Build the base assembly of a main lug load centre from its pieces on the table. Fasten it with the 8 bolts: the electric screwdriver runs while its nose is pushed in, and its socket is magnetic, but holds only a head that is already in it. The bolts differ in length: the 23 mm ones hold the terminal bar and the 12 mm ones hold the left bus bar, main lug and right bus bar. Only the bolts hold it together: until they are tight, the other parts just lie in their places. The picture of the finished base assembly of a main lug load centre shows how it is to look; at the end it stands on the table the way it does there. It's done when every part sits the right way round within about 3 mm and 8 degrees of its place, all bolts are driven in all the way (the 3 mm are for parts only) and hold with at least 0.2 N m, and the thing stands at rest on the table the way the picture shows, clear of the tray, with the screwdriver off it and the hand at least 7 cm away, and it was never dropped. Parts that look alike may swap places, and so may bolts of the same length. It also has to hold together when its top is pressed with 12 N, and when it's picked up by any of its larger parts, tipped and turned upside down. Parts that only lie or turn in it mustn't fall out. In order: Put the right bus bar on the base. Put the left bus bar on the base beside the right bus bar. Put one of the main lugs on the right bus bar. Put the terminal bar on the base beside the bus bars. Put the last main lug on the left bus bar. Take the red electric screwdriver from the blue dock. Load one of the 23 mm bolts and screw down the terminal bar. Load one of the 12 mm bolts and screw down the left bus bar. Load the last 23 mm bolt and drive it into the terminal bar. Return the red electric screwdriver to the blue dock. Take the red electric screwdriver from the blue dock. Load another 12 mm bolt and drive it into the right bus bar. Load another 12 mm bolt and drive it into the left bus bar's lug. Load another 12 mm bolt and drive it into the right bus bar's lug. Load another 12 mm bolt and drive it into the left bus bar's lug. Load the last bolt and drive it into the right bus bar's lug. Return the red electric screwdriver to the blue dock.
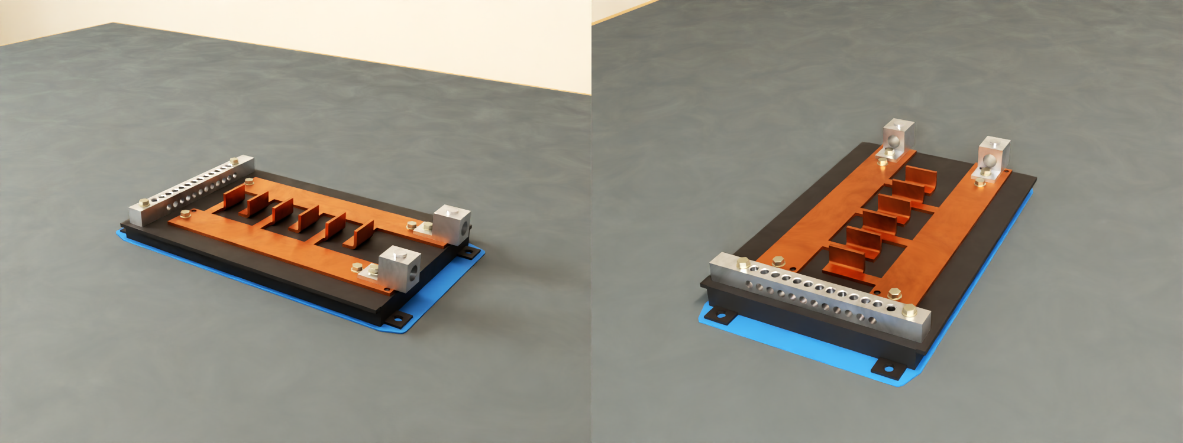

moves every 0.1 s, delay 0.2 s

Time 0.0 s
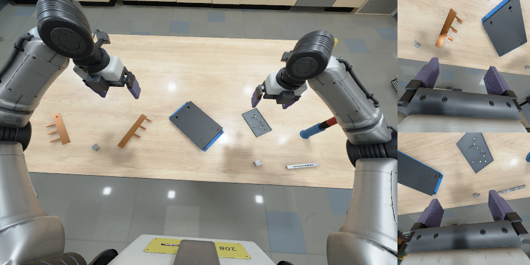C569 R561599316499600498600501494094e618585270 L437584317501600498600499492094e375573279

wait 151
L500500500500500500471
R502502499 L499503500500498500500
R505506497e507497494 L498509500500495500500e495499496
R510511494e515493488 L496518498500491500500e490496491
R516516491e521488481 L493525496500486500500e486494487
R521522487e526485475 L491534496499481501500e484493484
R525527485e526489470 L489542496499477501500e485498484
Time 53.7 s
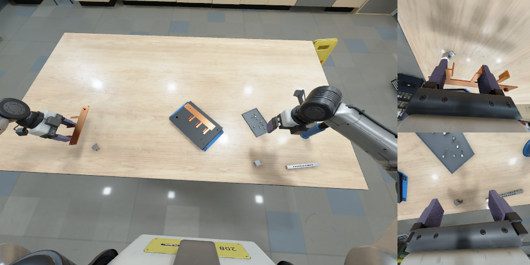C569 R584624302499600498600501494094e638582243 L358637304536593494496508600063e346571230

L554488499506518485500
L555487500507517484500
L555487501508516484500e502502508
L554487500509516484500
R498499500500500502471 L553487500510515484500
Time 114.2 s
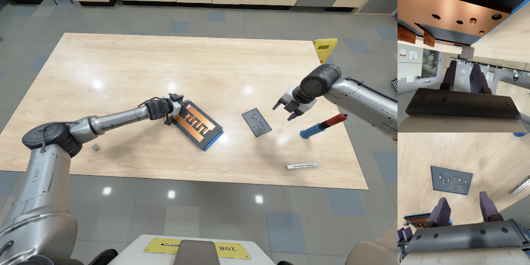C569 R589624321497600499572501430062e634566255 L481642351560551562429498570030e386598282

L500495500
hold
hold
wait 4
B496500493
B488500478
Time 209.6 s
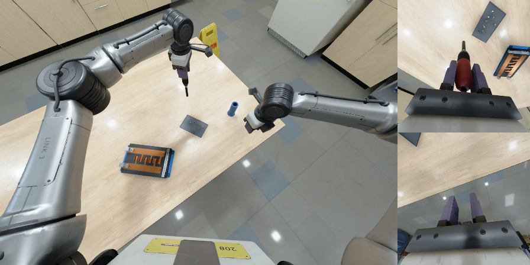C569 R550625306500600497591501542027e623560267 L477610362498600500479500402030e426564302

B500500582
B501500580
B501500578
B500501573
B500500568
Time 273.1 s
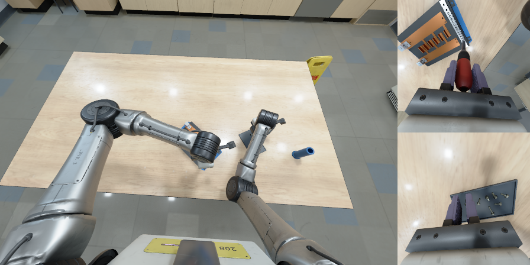C569 R578676318514599507533502406013e539649243 L500637276498600500509500400030e421593297

R500507500499499500500 L500499499
R500509500 L499495499
R500510499500499500500 L499489500
R500511499 L499482501
R500510499500499500500 L500478506
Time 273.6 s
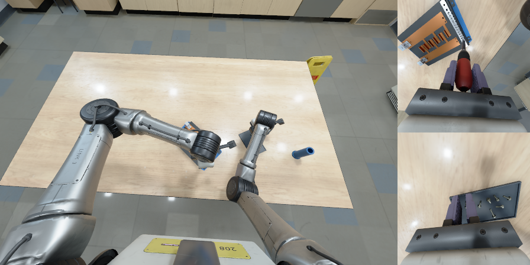C569 R578678319514599506534501406013e540649243 L500635276498600500509500400030e422593297

R500508500500499500487 L502479514
L504483526
R500502500 L506487536
L508492543
L508495547
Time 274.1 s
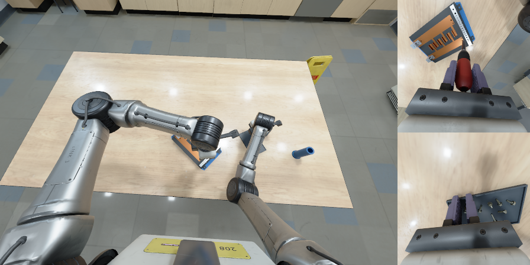C569 R578682318514599506535501406013e540649242 L501625284498600499509499400030e421586299

L508497549
L507497550
L506495551
L505495551
L505496547
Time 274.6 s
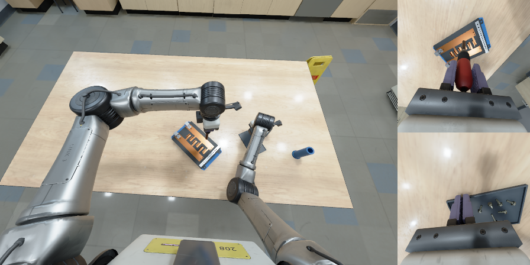C569 R578683318514599506535501406003e540649242 L504623307498600499509499400030e423582300

L505498541e514492503
L505498530
L503498521
L501498511
hold
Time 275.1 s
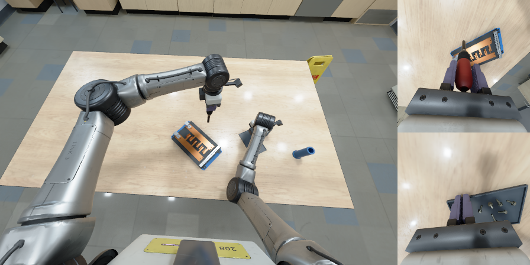C569 R582684319514599506535501406003e543651243 L511623330498600499509499400030e433580303

hold
L500500500
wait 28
R500499500
R500496500
R498492500500498499500
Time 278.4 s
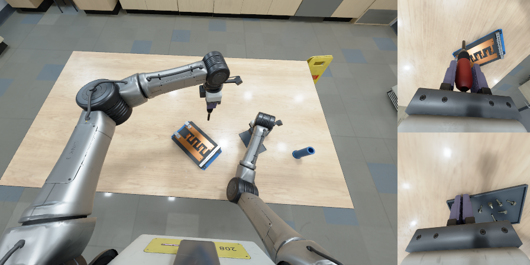C569 R582684319514599506535501406003e543651243 L511623333498600499509500400030e435580303

R496490501501494499500
R492490501501488498500
R489491501501480496500
R484492502502473494500
R481495504502468493500
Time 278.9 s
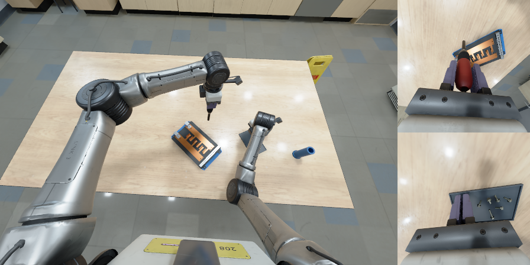C569 R580680319515598509547501412003e543652242 L511623333498600499509500400030e435580303

R478497504502464491500e514506482
R477498504501463489500
R477498503501464488500
R476499504501464487500
R476498504500464486500
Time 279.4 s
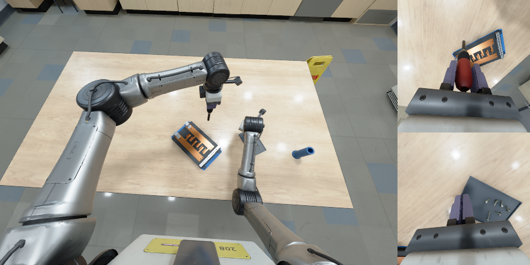C569 R566675321522595523589490456003e545654232 L507621332498600499509499400030e431578302

R478498504500465485500
R478498504499466483500
R477498504499466482500
R476498504499467481500
R476498504499468480500
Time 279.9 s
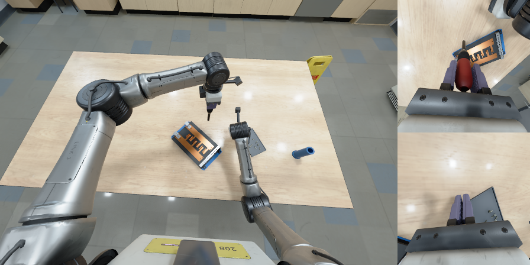C569 R553674325528588539591463518003e555655227 L507621332498600499509499400030e431578302

R477498504498469479500
R477498503497469477500
R477498504497470476500
R477498503497471476500
R477498503497472475500
